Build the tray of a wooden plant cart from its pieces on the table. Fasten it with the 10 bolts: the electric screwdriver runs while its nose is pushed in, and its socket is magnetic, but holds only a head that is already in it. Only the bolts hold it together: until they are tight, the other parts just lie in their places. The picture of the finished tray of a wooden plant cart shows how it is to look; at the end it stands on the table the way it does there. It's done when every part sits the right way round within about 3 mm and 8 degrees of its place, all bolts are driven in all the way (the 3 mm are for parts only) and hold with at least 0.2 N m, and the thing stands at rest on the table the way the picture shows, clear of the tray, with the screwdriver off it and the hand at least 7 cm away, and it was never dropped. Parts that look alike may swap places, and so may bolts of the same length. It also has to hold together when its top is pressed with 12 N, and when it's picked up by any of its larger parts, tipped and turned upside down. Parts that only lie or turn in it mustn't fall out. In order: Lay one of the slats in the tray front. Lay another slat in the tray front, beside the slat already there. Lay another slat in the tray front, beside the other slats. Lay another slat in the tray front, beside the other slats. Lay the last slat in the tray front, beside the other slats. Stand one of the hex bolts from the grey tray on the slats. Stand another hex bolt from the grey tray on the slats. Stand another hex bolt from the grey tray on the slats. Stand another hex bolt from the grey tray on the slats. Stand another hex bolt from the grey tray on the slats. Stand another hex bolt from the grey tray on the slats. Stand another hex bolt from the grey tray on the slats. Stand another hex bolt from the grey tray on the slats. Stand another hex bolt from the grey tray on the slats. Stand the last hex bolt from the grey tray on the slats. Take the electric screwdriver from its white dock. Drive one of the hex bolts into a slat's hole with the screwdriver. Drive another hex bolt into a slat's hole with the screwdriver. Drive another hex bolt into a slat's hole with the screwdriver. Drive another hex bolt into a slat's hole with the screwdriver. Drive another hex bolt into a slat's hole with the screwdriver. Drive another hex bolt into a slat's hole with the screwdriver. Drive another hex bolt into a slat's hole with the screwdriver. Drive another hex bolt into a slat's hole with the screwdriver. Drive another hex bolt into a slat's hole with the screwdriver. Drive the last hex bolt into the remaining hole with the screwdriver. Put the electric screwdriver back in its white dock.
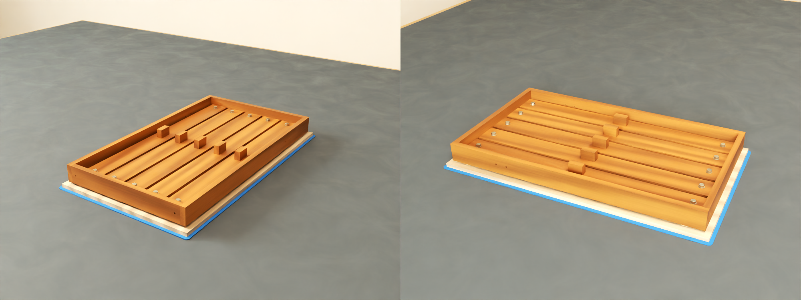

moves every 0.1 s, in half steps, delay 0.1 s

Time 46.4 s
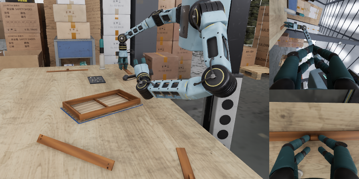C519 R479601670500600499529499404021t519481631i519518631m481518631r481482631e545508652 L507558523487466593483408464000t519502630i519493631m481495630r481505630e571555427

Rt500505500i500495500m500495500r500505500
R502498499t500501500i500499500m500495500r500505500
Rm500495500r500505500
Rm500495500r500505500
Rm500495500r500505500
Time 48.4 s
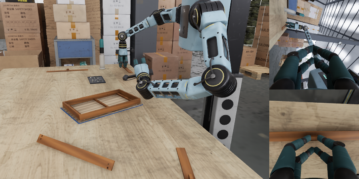C519 R479596666500600500533500405012t519486631i519514631m481505630r481495630e547507653 L507558523488466593483408464000t519502630i519493631m481495630r481505630e571555427

R485442383500470500500e497478500
R482442370499466498500
R482444364499464498500
R484446363499464498500
R484446360500464500500
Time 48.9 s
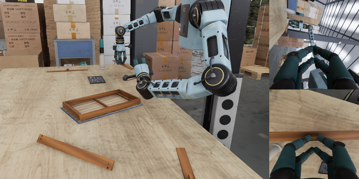C519 R475585643500600500552500414012t519486631i519514631m481505630r481495630e547503654 L507558523488466593483408464000t519502630i519493631m481495630r481505630e571554427

R482446359500464500500e453476477
R481446357500464500500 Le499506496
R480446358499464498500t500514494e437472462
R481448360499464498500
R484444363497466500500
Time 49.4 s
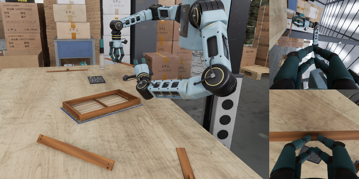C519 R470575616500600500571500429012t519486631i519514631m481505630r481495630e538500649 L507558523487466593483408464000t519502630i519493631m481495630r481505630e571554427

R486444366498466501500
R487444370498466501500e439470442
R486446372500466500500
R485446370499466498500
R482446367499466498500
